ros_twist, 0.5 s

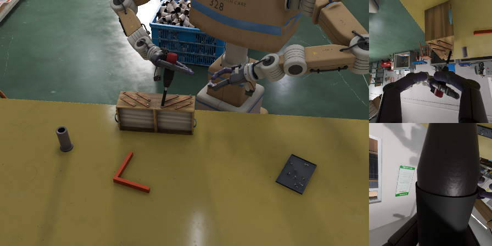R 469 22 1054, 35 93 14, -87 38 -33, 0, tips 0 24 142, 0 31 158. L 378 83 987, 15 -85 -50, 98 18 0, 12, tips 0 14 130, 0 -14 131. Base. Camera 1282 576 1781, -60 -39 -70, -56 83 1

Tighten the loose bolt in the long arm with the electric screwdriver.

right_twist: {linear: {x: -0.019, y: 0.005, z: 0.025}, angular: {x: 0.01, y: -0.04, z: -0.04}}
right_gripper: {position: 0.000}
right_thumb: {thumb_x: 0.000, thumb_y: 0.002, thumb_z: -0.002}
right_index: {index_x: 0.000, index_y: 0.000, index_z: 0.000}
left_twist: {linear: {x: 0.000, y: 0.000, z: -0.001}, angular: {x: 0.00, y: 0.00, z: -0.01}}
left_gripper: {position: 0.012}
left_thumb: {thumb_x: 0.000, thumb_y: 0.000, thumb_z: 0.000}
left_index: {index_x: 0.000, index_y: 0.000, index_z: 0.000}
cmd_vel: {linear: {x: 0.000, y: 0.000}, angular: {z: 0.000}}
